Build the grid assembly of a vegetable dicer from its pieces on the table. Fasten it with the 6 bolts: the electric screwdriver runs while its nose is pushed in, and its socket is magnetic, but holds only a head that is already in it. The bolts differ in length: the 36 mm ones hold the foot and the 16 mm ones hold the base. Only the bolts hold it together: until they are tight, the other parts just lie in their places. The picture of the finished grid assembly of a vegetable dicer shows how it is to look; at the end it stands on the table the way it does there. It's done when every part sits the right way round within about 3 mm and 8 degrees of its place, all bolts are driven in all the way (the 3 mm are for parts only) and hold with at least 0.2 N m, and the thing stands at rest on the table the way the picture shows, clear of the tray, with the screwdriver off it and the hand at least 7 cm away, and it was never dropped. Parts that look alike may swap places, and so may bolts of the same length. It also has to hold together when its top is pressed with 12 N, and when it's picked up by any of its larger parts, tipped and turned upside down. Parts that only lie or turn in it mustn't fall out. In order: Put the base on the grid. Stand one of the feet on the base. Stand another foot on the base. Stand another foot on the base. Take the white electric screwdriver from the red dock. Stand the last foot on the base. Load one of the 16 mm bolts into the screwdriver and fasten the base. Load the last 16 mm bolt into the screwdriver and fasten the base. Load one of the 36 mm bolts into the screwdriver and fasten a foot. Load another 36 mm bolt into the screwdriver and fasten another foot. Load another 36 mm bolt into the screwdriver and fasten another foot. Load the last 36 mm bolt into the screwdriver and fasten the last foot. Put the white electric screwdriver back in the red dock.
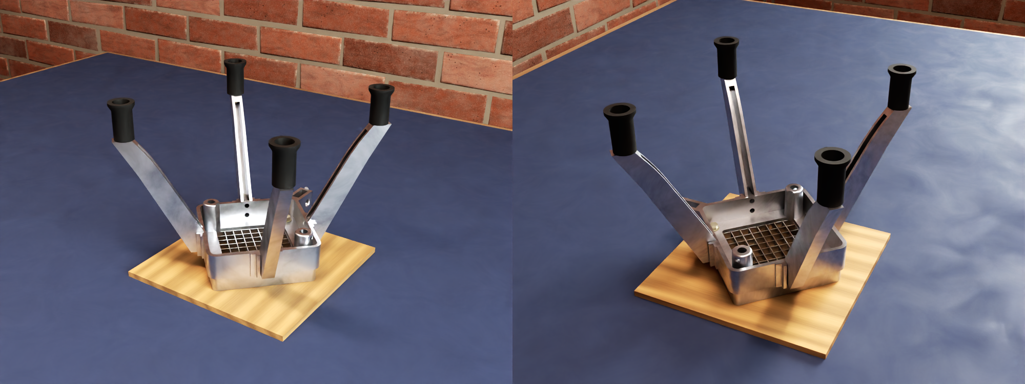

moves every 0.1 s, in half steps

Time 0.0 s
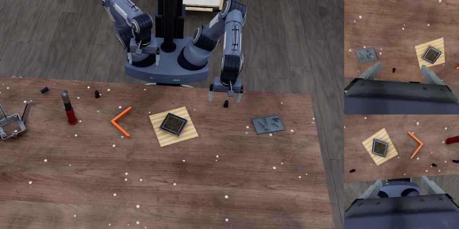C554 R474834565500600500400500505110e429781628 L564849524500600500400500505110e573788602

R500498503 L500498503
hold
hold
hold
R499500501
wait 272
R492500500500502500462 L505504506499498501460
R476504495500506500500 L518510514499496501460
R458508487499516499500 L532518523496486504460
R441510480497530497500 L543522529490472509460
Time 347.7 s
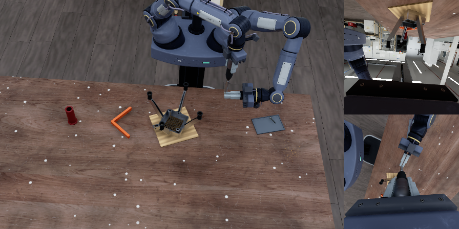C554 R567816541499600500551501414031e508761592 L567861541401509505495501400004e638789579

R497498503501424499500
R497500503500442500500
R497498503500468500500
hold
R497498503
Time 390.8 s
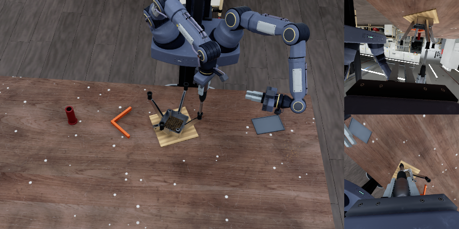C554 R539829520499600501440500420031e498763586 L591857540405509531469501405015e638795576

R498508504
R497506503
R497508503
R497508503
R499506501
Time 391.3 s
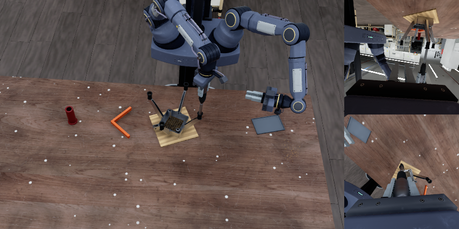C554 R539832521499600501440500420031e497763586 L591857540405509531469501405015e638795576

R499504501
R498502504
R498500504
hold
R497498503
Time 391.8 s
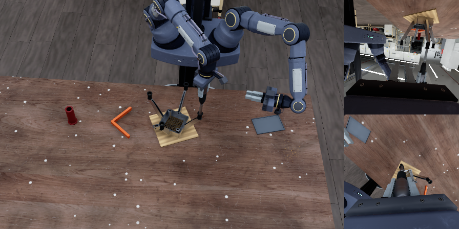C554 R539833521499600500440500420031e498763586 L591857540405509531469501405015e638795576

hold
hold
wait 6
R498502504
R498506504
R497510503
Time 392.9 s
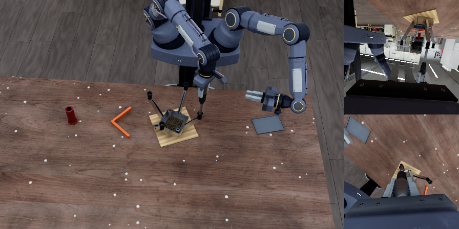C554 R539833521499600500440500420031e497763586 L591857540405509531469501405015e638795576

R499512501
hold
R497508503
R497508503
hold
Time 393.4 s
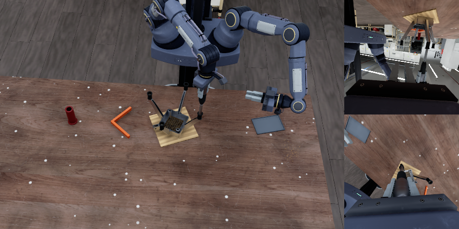C554 R539834521499600500440500420031e497763586 L591857540405509531469501405015e638795576

hold
R497508503
hold
R497508503
hold
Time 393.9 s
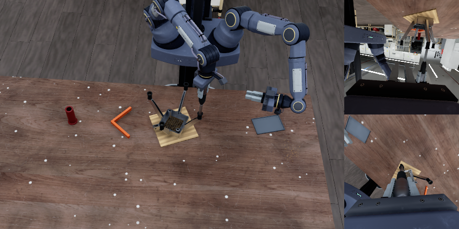C554 R539834521499600500440500420031e497763586 L591857540405509531469501405015e638795576

R499510501
hold
hold
R498508504
R498510504
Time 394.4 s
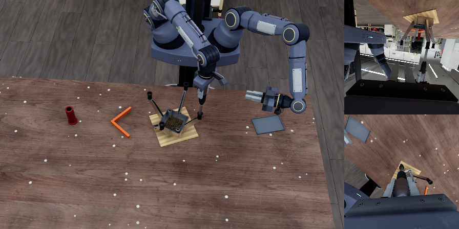C554 R539834521499600500440500420031e497764586 L591857540405509531469501405015e638795576

hold
hold
hold
hold
R499508501
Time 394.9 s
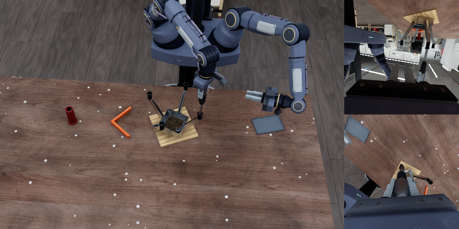C554 R539835521499600500440500420031e497764586 L591857540405509531469501405015e638795576

R499510501
hold
hold
R497508503
hold
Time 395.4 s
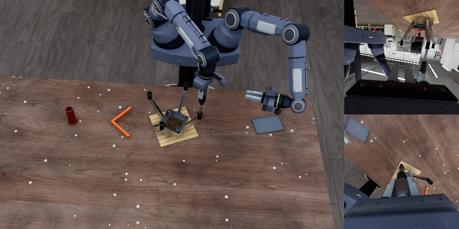C554 R539835521499600500440500420031e498764585 L591857540405509531469501405015e638795576

hold
hold
hold
hold
hold
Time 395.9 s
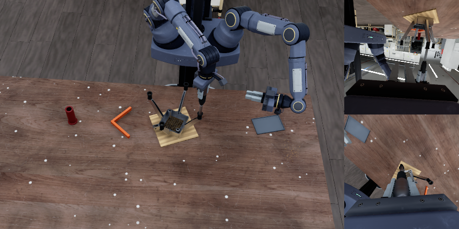C554 R539835521499600500440500420031e497764585 L591857540405509531469501405015e638795576

hold
hold
hold
hold
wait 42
R497496503
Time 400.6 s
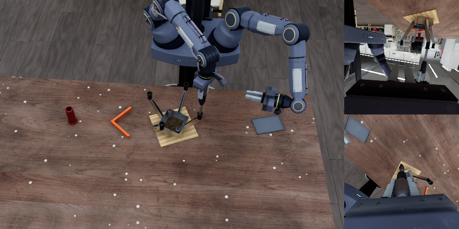C554 R539835520499600500440500420031e497764585 L591857540405509531469501405015e638795576

R497482503
R497468503
R494452505
R474450507
R444454510
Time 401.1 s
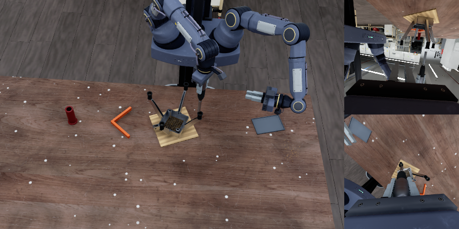C554 R537827521499600500440500420031e496762587 L592857540405509531469501405015e638795576

R416462512
R402472514
R395480515
R392486515
R392490515
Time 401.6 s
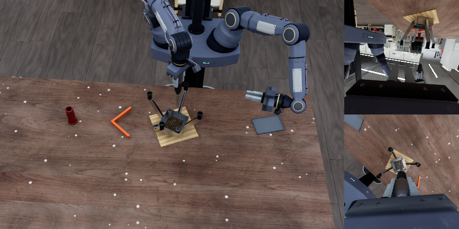C554 R509820524499600500440500420031e481755595 L591857540405509531469501405015e638795576

R392494515
R390494516
R392496515
R392498515
R392500515
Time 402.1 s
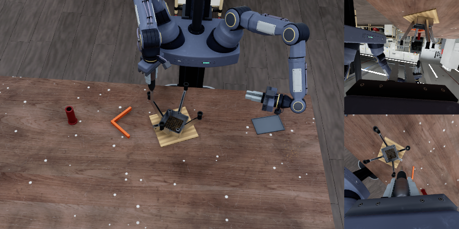C554 R481820528499600501440500420031e469753603 L591857540405509531469501405015e638795576

R392500515
R393504516
R390504516
R395506515
R392506515
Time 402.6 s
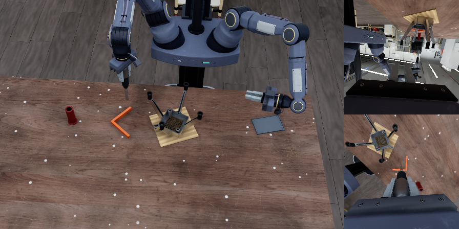C554 R452822531500600501440500420031e460753608 L591857540405509531469501405015e638795576

R393508516
R393510516
R396510516
R393512516
R393516516
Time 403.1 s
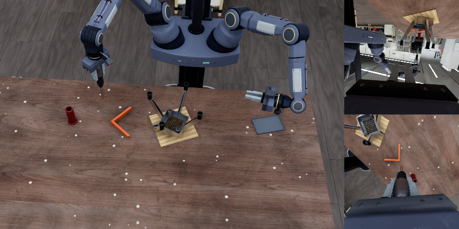C554 R424825535500600501440501420031e453756608 L591857540405510531469501405015e638795576

R395520515
R398520512
R396524514
R399530514
R400538515
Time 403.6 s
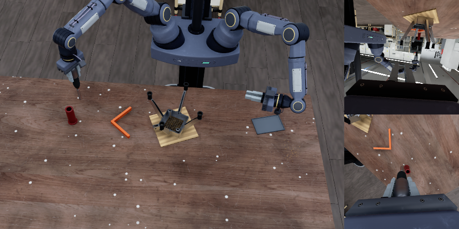C554 R397833538500600501440501420031e443765602 L591857540405510531469501405015e638795576

R405544514
R423550513
R447552510
R473546506
R490536501
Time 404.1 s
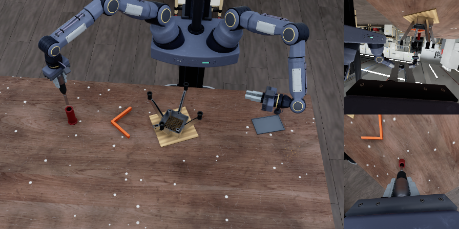C554 R382845541500600501440501420031e434776598 L591857540405510531469501405015e638795576

R500528500
R501518501
R501510504
R501506504
R501502501
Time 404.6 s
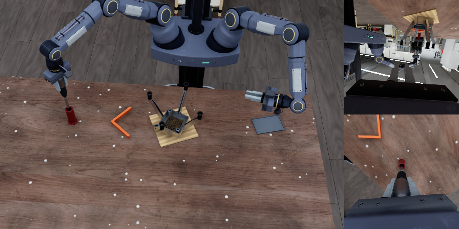C554 R381851540499600501440500420031e433778597 L591857540405510531469501405015e638795576

hold
hold
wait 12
R501510501
R501524501
R501538501
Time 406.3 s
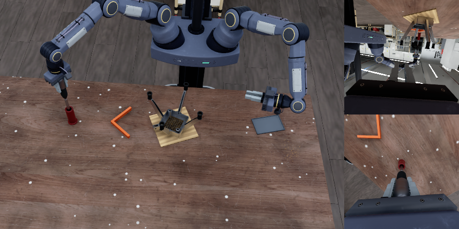C554 R382854540500600501440501420031e433779597 L591857540405510531469501405015e638795576

R500544503
R500546503
R501546501e498516486
R504546502
R503544503
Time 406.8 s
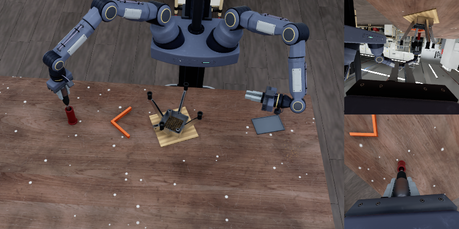C554 R381867540500600501440500420031e431782594 L591857540405510531469501405015e638795576

R501540504
R501530504
R501520501
R501516501
R501514501
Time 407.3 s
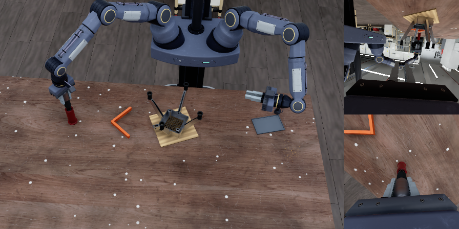C554 R382875540500600501440500420031e430786593 L591857540405510531469501405015e638795576

R500512503
R500510503
R501506501
R500502503
hold
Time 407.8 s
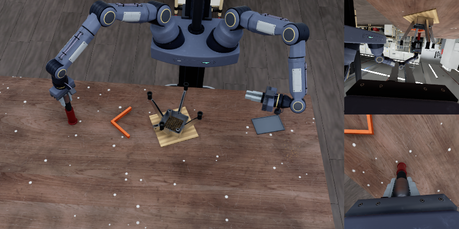C554 R382878540500600501440500420031e430787593 L591857540405510531469501405015e638795576

hold
hold
hold
hold
R500500503500500500523
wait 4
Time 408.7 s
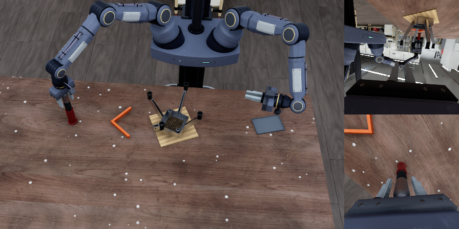C554 R381878540500600501440501420054e429787593 L591857540405510531469501405015e638795576

hold
hold
hold
R500494503
R500482503
R501466501
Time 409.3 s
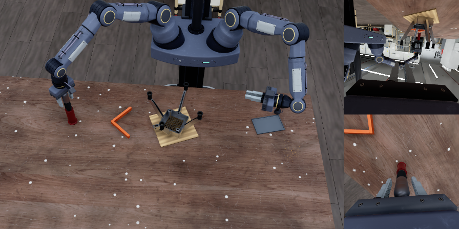C554 R381876540500600501440500420054e430786593 L591857540405510531469501405015e638795576

R501448501
R501436501
R500432503
R500432503
R501442501
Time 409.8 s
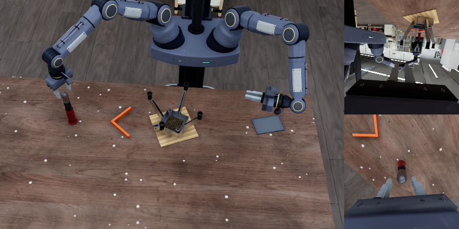C554 R381862540500600501440500420054e432780596 L591857540405510531469501405015e638795576

R501454501
R501468501
R501478501
R501486501
R500490503
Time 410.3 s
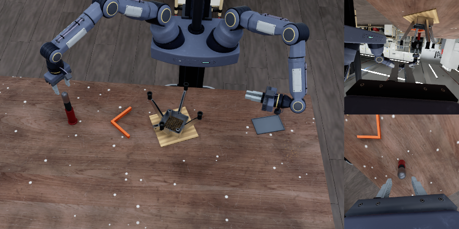C554 R382854540500600501440501420054e433778596 L591857540405510531469501405015e638795576

hold
hold
R501498501
hold
hold
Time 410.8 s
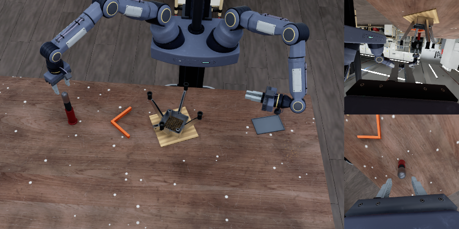C554 R382853540500600501440501420054e433778596 L591857540405510531469501405015e638795576

hold
hold
hold
hold
hold
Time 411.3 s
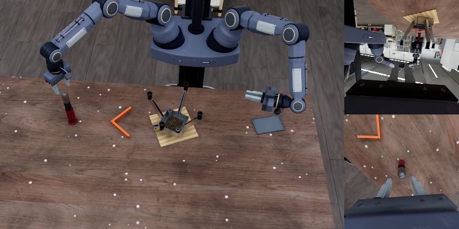C554 R382853540500600501440501420054e433778596 L591857540405510531469501405015e638795576

done
